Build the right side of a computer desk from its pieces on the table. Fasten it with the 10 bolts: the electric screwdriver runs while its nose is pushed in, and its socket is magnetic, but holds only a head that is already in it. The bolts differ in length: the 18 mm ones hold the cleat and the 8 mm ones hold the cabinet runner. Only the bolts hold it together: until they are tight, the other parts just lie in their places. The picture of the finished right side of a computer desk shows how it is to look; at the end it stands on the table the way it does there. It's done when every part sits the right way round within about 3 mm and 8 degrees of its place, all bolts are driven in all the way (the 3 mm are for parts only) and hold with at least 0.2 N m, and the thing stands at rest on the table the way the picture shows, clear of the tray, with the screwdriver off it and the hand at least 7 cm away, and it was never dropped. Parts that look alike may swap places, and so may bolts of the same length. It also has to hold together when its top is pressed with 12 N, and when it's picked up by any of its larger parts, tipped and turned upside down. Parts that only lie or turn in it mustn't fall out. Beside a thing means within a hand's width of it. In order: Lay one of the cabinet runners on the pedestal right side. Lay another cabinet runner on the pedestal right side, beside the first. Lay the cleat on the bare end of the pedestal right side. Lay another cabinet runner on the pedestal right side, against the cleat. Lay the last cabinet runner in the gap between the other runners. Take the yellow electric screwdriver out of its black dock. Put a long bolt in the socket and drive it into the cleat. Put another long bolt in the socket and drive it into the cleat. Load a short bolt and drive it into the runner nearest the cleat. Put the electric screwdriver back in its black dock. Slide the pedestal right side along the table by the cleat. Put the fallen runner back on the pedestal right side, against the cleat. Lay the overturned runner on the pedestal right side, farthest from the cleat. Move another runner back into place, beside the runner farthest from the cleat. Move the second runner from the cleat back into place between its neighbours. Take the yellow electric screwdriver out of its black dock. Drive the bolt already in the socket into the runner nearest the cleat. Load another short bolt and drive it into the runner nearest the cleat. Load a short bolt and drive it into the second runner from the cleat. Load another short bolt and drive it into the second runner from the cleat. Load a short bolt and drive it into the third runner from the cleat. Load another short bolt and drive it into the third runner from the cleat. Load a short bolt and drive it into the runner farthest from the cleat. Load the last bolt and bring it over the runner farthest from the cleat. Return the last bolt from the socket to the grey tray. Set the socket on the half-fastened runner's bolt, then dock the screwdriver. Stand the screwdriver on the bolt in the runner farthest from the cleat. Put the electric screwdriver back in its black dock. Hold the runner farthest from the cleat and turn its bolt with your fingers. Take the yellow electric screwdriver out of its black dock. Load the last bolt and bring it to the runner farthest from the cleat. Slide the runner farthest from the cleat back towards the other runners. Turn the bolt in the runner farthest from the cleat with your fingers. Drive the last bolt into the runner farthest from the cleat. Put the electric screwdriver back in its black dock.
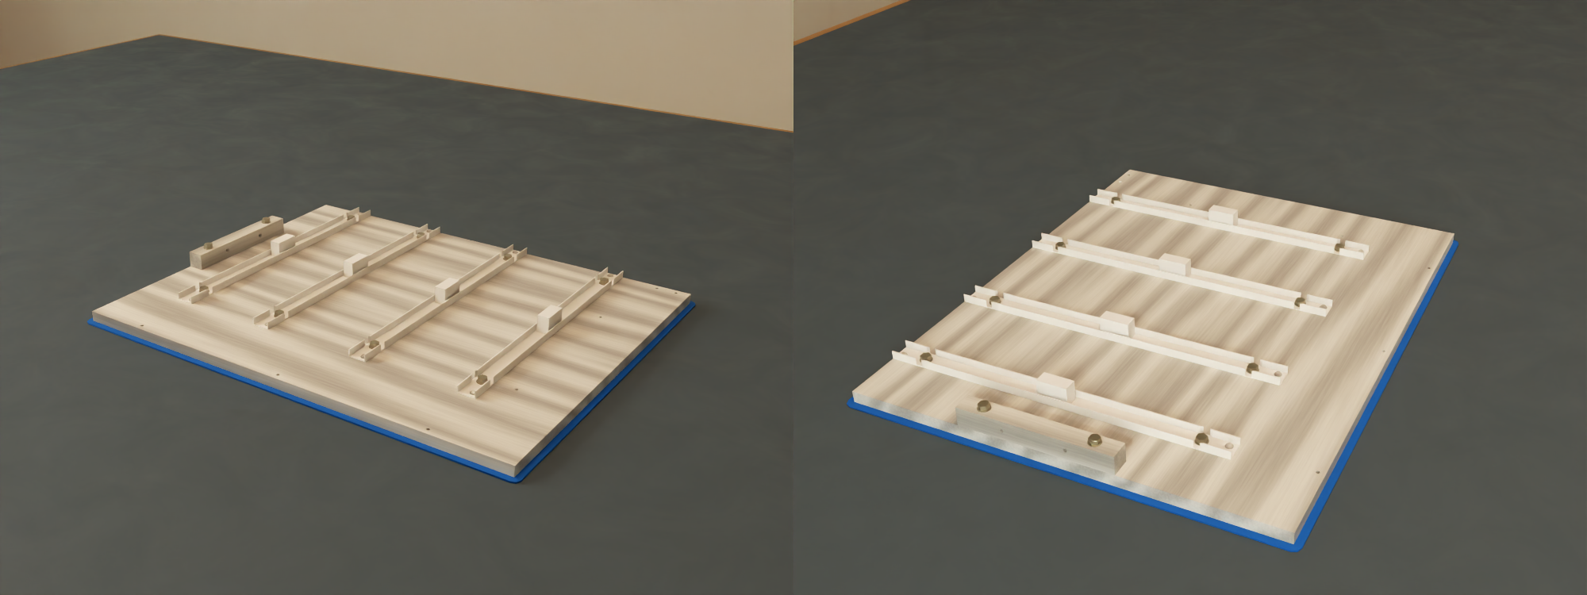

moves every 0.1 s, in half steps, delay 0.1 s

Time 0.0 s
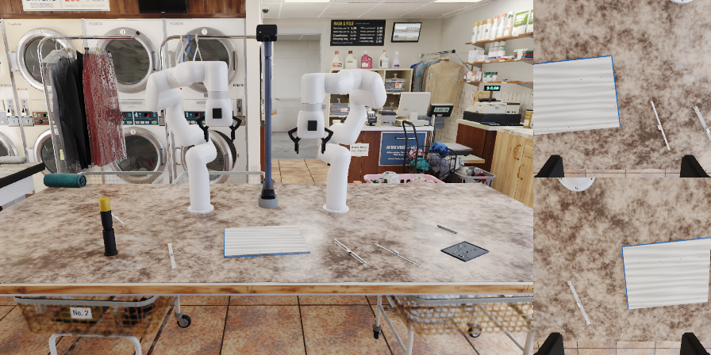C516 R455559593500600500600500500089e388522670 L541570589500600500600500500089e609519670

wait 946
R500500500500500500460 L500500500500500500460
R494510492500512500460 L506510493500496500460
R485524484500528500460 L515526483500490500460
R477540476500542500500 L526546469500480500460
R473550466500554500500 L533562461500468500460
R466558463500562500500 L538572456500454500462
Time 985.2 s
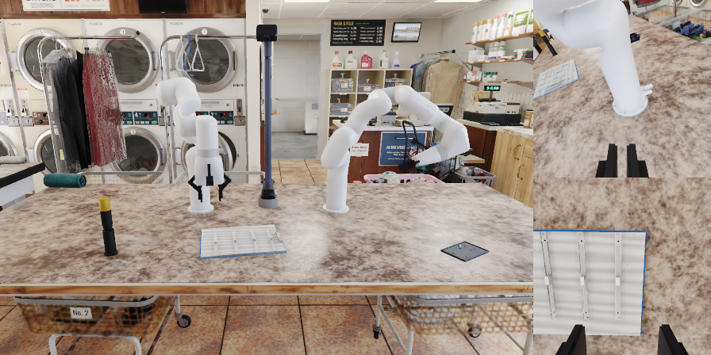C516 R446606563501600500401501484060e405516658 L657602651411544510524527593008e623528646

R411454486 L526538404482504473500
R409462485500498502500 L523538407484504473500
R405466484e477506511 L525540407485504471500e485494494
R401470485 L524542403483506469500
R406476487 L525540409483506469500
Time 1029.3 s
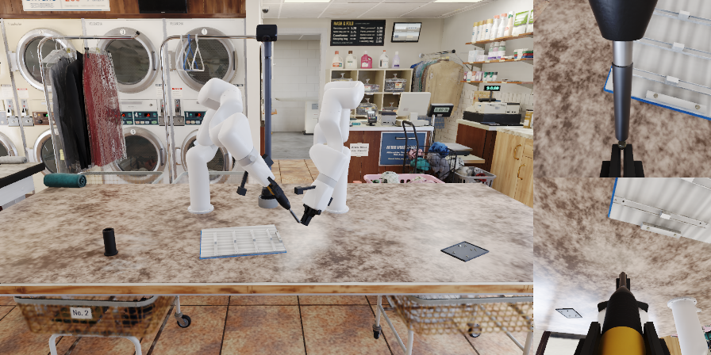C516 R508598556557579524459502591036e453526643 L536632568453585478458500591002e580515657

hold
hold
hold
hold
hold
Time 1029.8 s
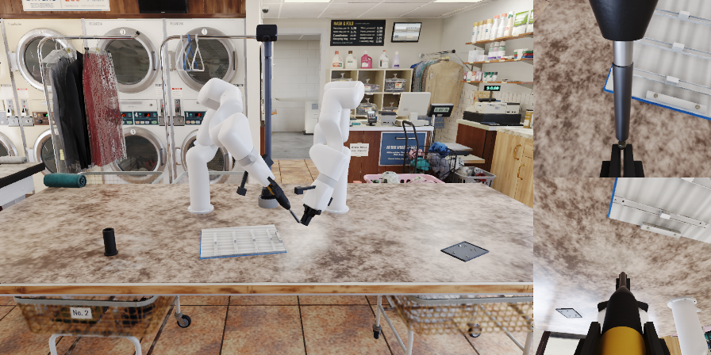C516 R508598556557579524459501591036e453526643 L536632568453585478458500591002e580515657

hold
hold
hold
hold
R501498502
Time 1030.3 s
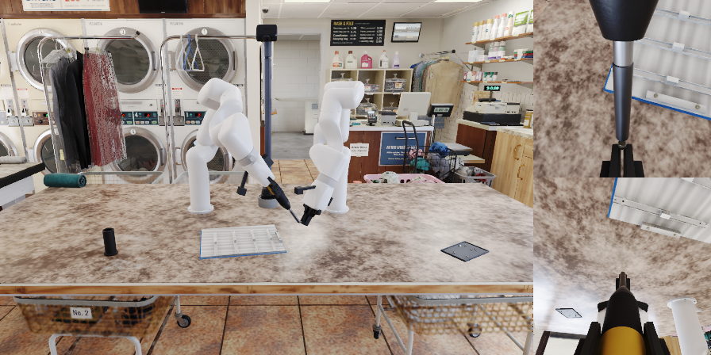C516 R508598556557579524459501591036e453526643 L536632568453585478458500591002e580515657

R498494500500498498500e504502499
R494488499499496498500
R492490498493488494500
R492492498485478492500
R496496499482474491500
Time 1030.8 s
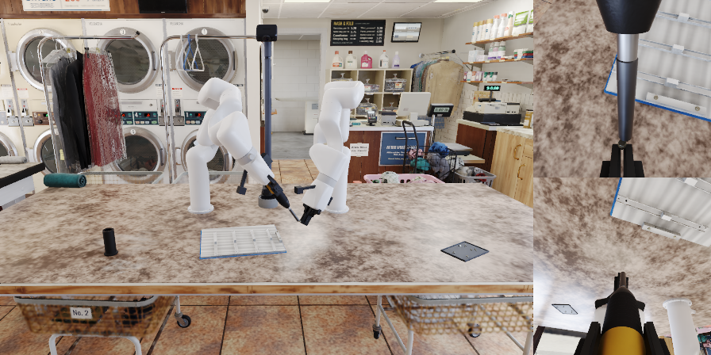C516 R507597555557578525453506588036e453526643 L535632568452585478458500591002e580515657

R500496500482474491500
R498498501482474491500
R496498501482474491500
R498498501482474491500
R498498501482474491500
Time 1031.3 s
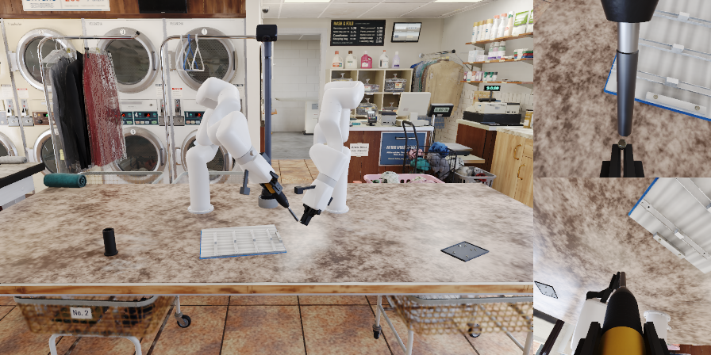C516 R506596556556579525434525571036e451526643 L536632568453585478458500591002e580515657

R498496500482474491500
R498496500482474491500e502500500
R500496502482472491500
R500498502482472491500
R496498499482474491500
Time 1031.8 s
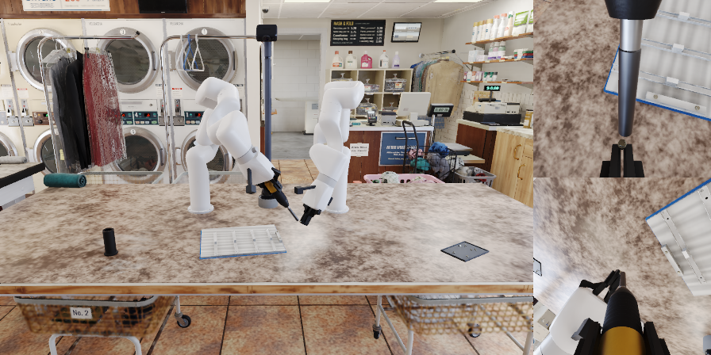C516 R506596556556579526421541546036e451525643 L536632568453585478458500591002e580515657

R496498499482474489500
R500498502482474491500
R500498502482474491500
R500496502484476492500
R496498501487482493500
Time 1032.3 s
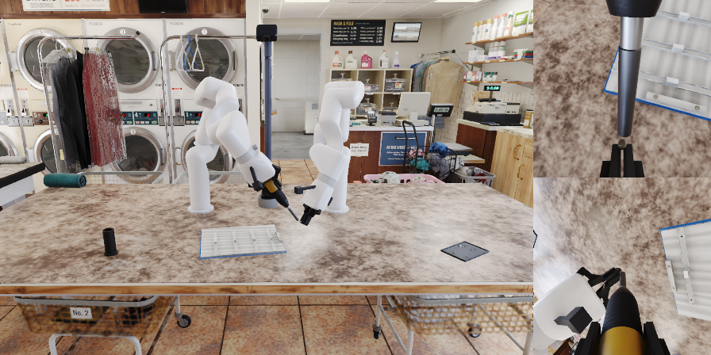C516 R506596556556579526417553517036e449525642 L536632568453585478458500591002e580515657

R500498502493490496500
R500498500498496500500
hold
hold
hold
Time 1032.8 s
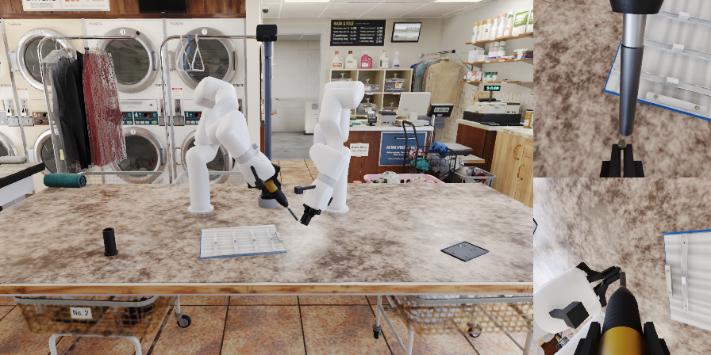C516 R506596557556579526417556508036e448524642 L536632568453585478458500591002e580515657

hold
hold
hold
hold
hold
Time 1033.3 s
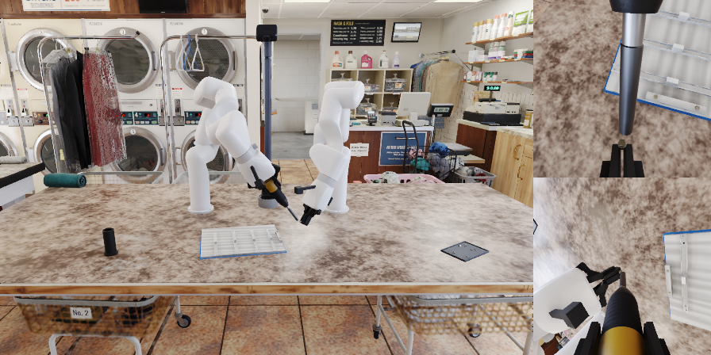C516 R506596557556579526417556509036e448524642 L536632568453585478458500591002e580515657

hold
hold
hold
R500498500
hold
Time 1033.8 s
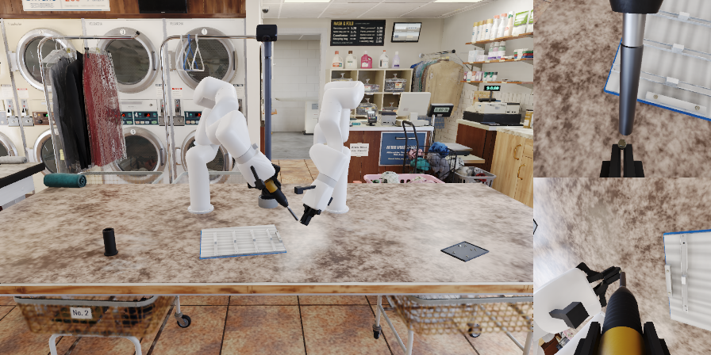C516 R506596557556579526417556509036e448524642 L536632568453585478458500591002e580515657

hold
hold
hold
hold
hold
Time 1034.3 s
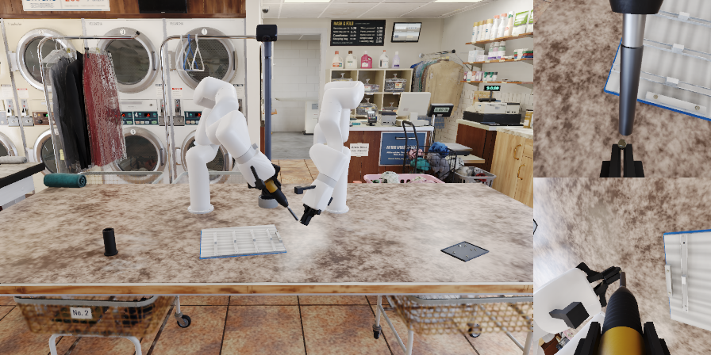C516 R506596557556579526417556509036e448524642 L536632568453585478458500591002e580515657

hold
hold
hold
hold
hold
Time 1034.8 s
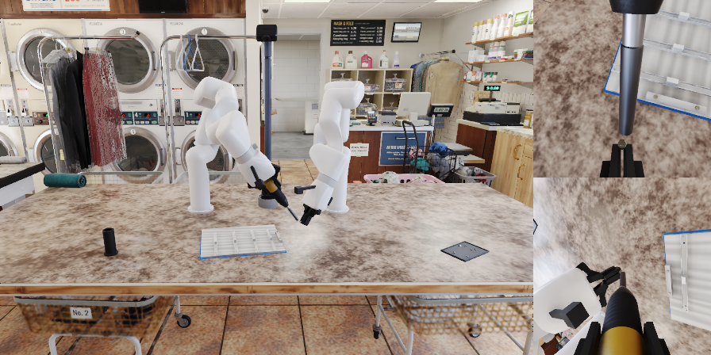C516 R506596557556579526417556509036e448524642 L536632568453585478458500591002e580515657

hold
hold
hold
hold
hold
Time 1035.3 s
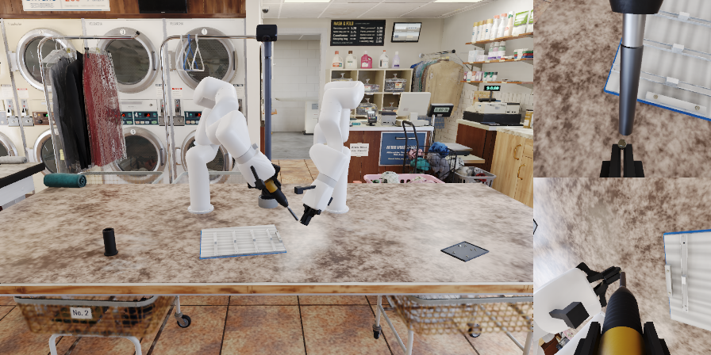C516 R506596557556579526417556509036e448524642 L536632568453585478458500591002e580515657

hold
hold
hold
hold
hold
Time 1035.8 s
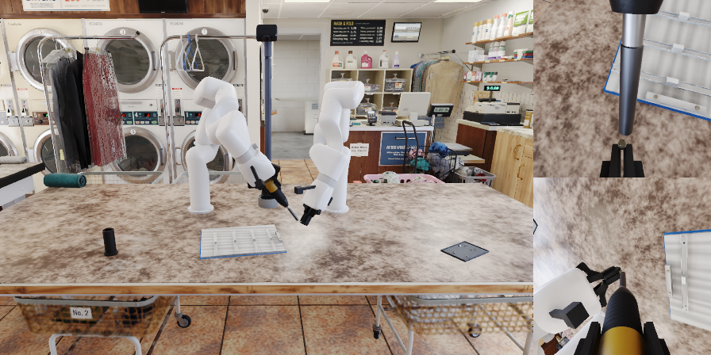C516 R506596557556579526417556509036e448524642 L536632568453585478458500591002e580515657

hold
hold
hold
hold
hold
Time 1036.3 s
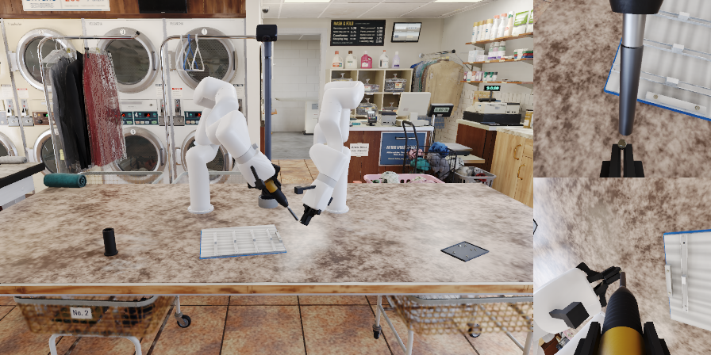C516 R506596557556579526417556509036e448524642 L536632568453585478458500591002e580515657

hold
hold
hold
hold
hold
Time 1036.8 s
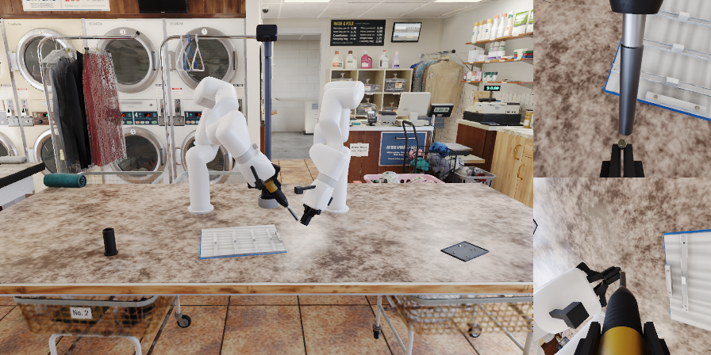C516 R506596557556579526417556509036e448524642 L536632568453585478458500591002e580515657

hold
hold
hold
hold
hold
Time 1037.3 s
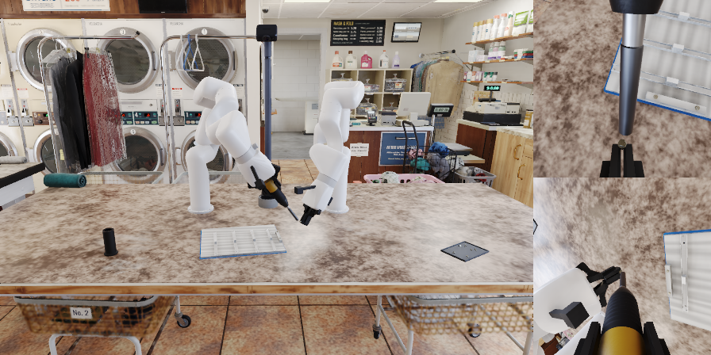C516 R506596557556579526417556509036e448524642 L536632568453585478458500591002e580515657

hold
hold
hold
hold
hold
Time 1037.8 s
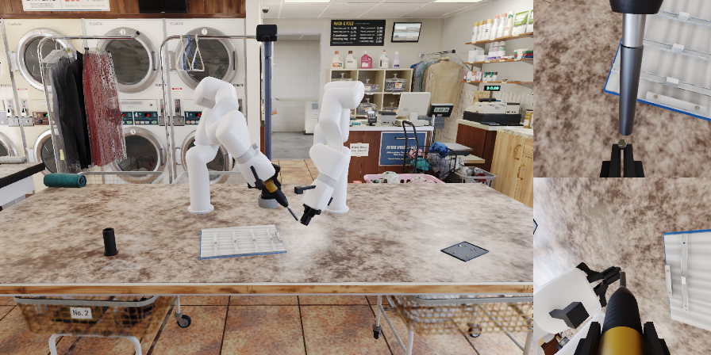C516 R506596557556579526417556509036e448524642 L536632568453585478458500591002e580515657

hold
hold
hold
hold
hold
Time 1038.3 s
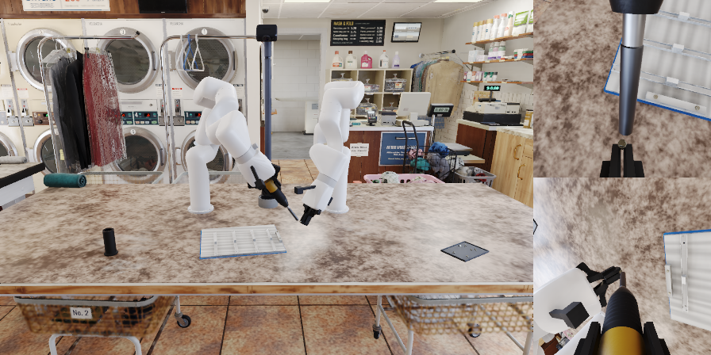C516 R506596557556579526417556509036e448524642 L536632568453585478458500591002e580515657

hold
hold
hold
hold
hold
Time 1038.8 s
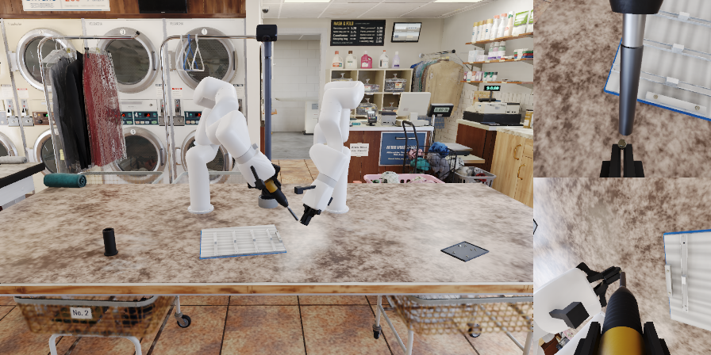C516 R506596557556579526417556509036e448524642 L536632568453585478458500591002e580515657

hold
hold
hold
hold
hold
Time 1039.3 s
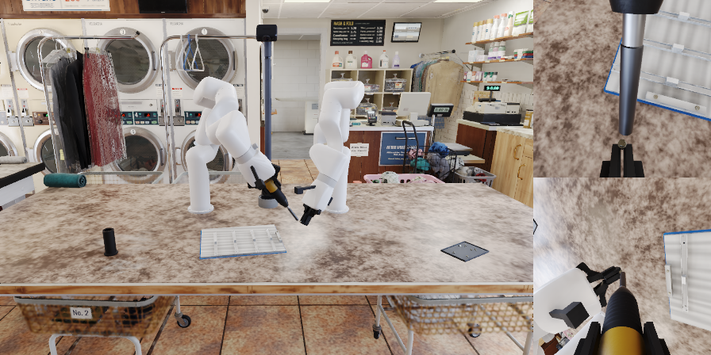C516 R506596557556579526417556509036e448524642 L536632568453585478458500591002e580515657

hold
hold
hold
hold
hold
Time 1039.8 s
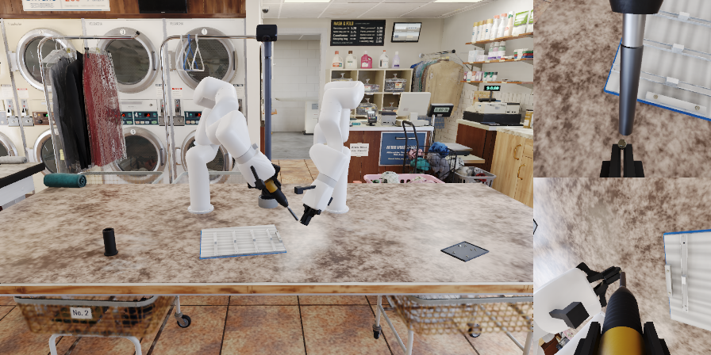C516 R506596557556579526417556509036e448524642 L536632568453585478458500591002e580515657

hold
R502500500
R504502499
R506504500
R506504500
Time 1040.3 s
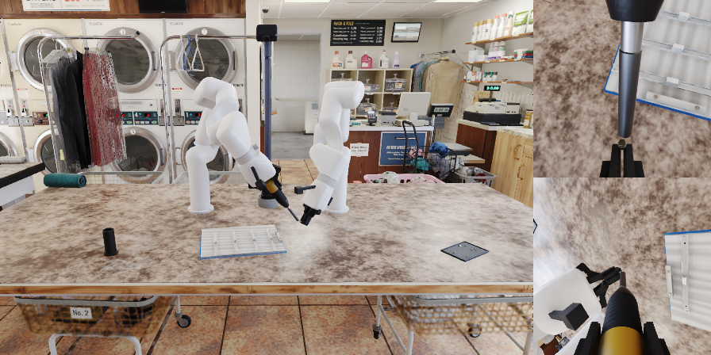C516 R506596557556579526417556509036e449525642 L536632568453585478458500591002e580515657

R506504500
R506504501
R505504503
R505504503
R507504504
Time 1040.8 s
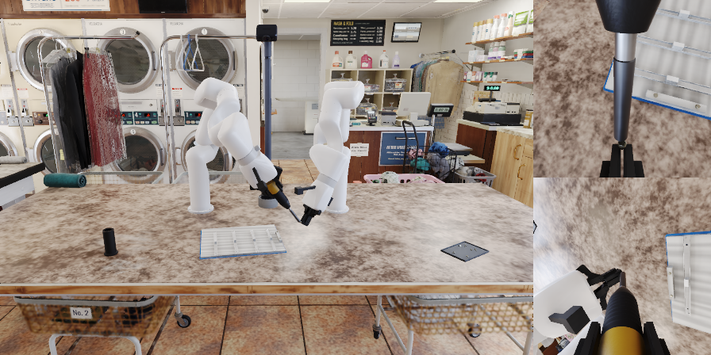C516 R507597556556579526417556509036e449525642 L536633568453585478458500591002e580515657

R507502504
R509500506
R511498507
R509500506508510500500
R509502506518524502500 L497492497
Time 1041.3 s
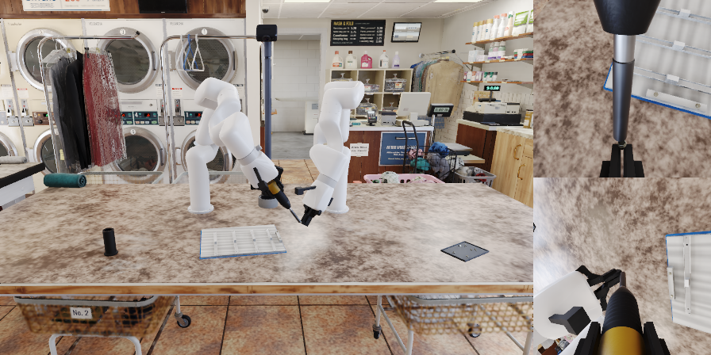C516 R508597557555580525417554510036e450525642 L536633568453586478458500591002e580515657

R507504506522528503500e507502504 L495494497
R505504505521528505500
R505502505523530506500
R505500503523530506500
R505500505523530506500 L496496499
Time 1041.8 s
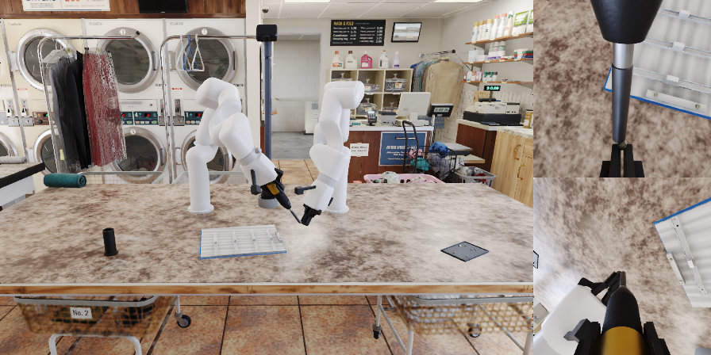C516 R508598557556579525421542545036e451525643 L536632568453585478458500591002e580515657

R507500506521530505500
R505500505521530505500
R505502503521528505500
R503500503521528505500e508504502
R505500503521530505500
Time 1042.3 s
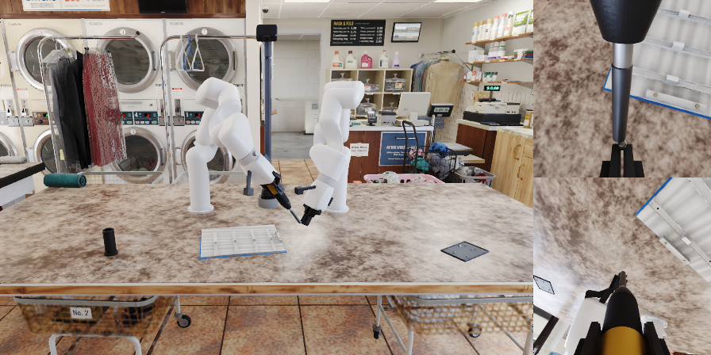C516 R508598557557579523434527570036e451525644 L536632569453586478458500591002e580515657

R505502505521530505500
R505502505523530506500
R503502503523530506500
R505502503521528505500
R503500503514518501500
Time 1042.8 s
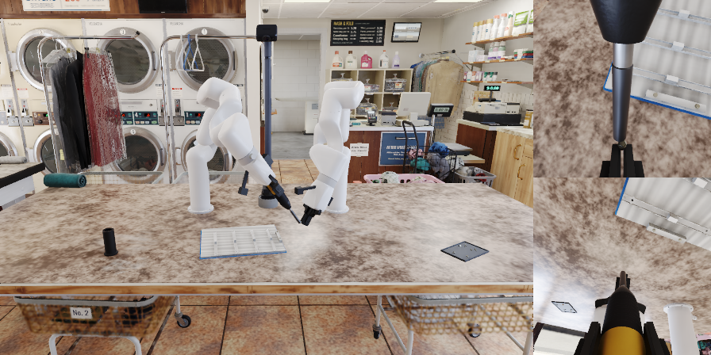C516 R508598557558579522455508589036e452525645 L536632569453586478458500591002e580515657

R501500502506508500500
hold
R503500503
hold
hold
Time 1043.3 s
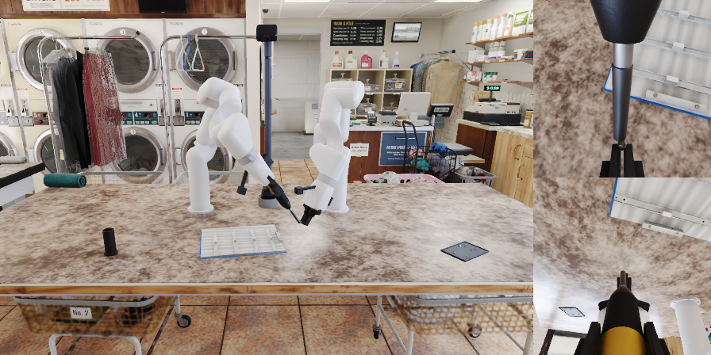C516 R508598557558579522461504592036e452525645 L536632568453585478458500591002e580515657

hold
hold
hold
hold
hold
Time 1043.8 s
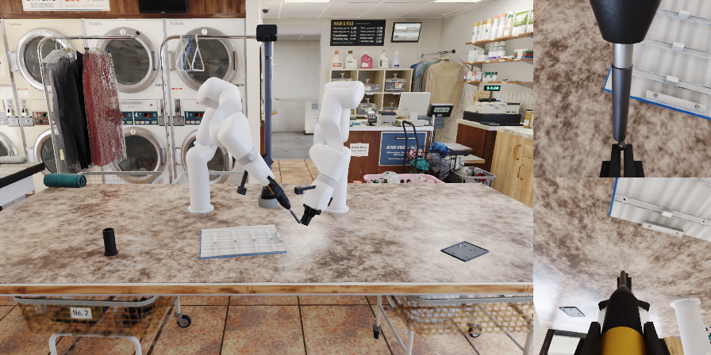C516 R508598557558579521461504592036e452525645 L536632568453585478458500591002e580515657

hold
hold
hold
hold
hold
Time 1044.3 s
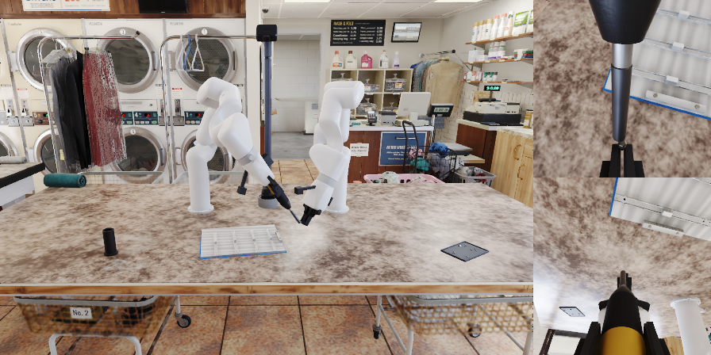C516 R508598557558579521461504592036e452525645 L536632568453585478458500591002e580515657

hold
hold
hold
hold
R500496502500498498500
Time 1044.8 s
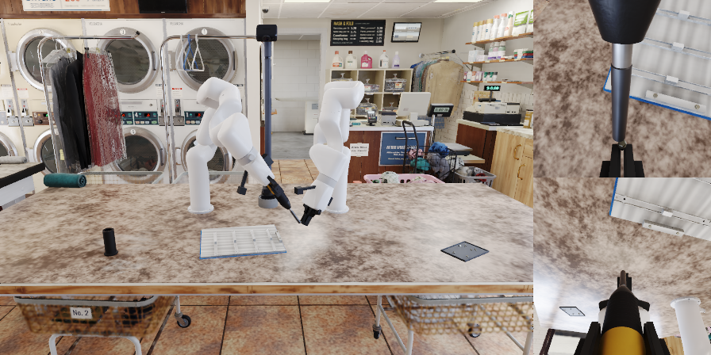C516 R508598557558578521461504592036e452525645 L536632568453585478458500591002e580515657

R494490500500496498500
R494488499495490497500
R495492497489482493500
R496496499486476490500
R496498499482474489500
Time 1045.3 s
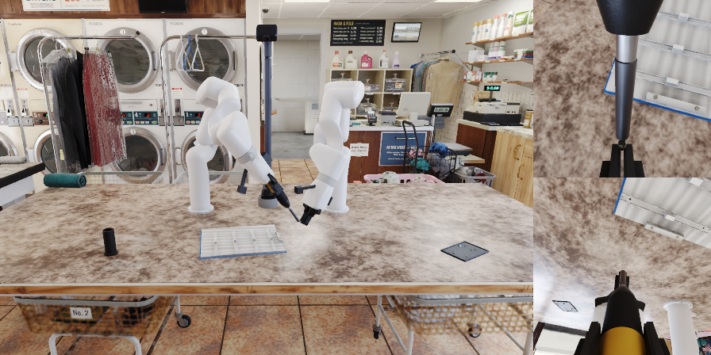C516 R507596556558578523452510587036e451525645 L536632568453585478458500591002e580515658

R498496500482474491500e502500500
R498496500481472493500
R496498499482472491500
R498498501482472491500
R498498501482474491500
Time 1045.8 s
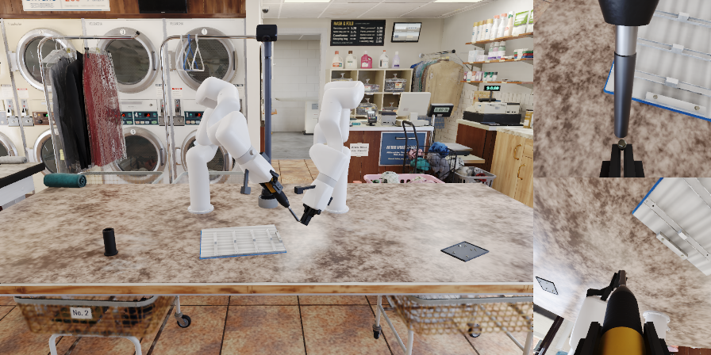C516 R507596557558578524433529568036e451525644 L536632568453585478458500591002e580515658

R498496500482474491500
R496498499481472493500
R498498500481472493500
R496496499482474491500
R496498499482474491500
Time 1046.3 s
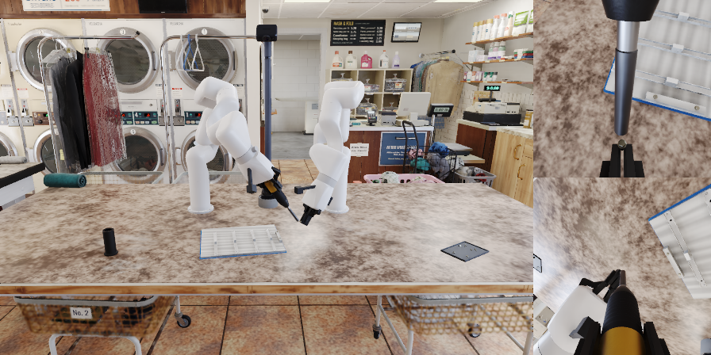C516 R506596557557578525421544543036e449525643 L536632568453585478458500591002e580515658

R498498500482474491500
R500498500482472491500
R496498499483474494500
R498498500485478494500
R500500500491486496500e506502501
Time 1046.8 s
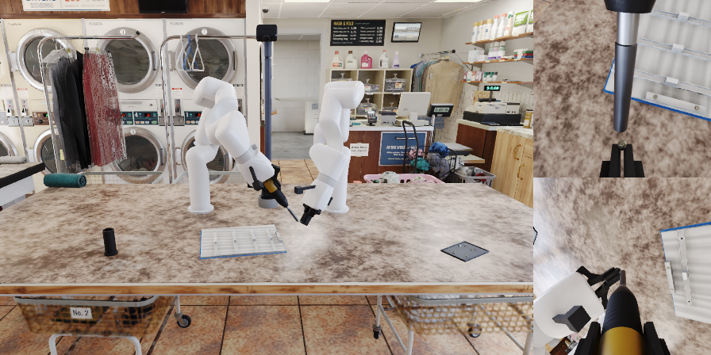C516 R505596557556579526417554514036e448524642 L536632568453585478458500591002e580515658

R498498500
hold
hold
hold
hold
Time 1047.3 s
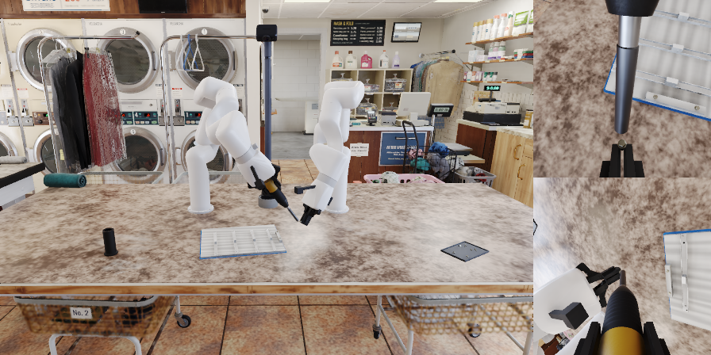C516 R506596557556579526417556509036e449524642 L536632568453585478458500591002e580515658

hold
hold
hold
R500498500499498498500
hold
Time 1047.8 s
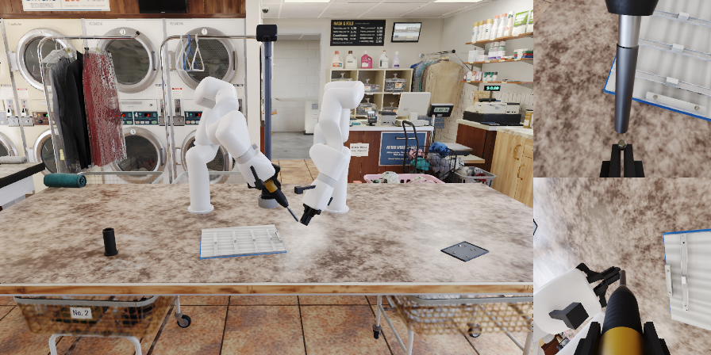C516 R506596557556579526417556509036e449524642 L536632568453585478458500591002e580515658

R498498500500500500500
hold
hold
hold
hold
